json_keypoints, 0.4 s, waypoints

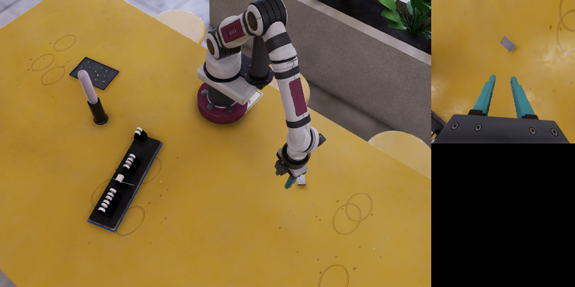R 154 334 850, -5 -7 -100, 38 92 -9, 35. Camera 673 495 1875, -41 -32 -85, -62 79 0
{"arm": {"points": [160.0, 342.3, 970.0, 143.2, 308.7, 852.8, 164.0, 359.0, 848.1]}}

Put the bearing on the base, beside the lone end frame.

{"arm": {"points": [174.5, 383.2, 945.5, 147.9, 328.7, 838.4, 146.4, 382.0, 825.7]}}
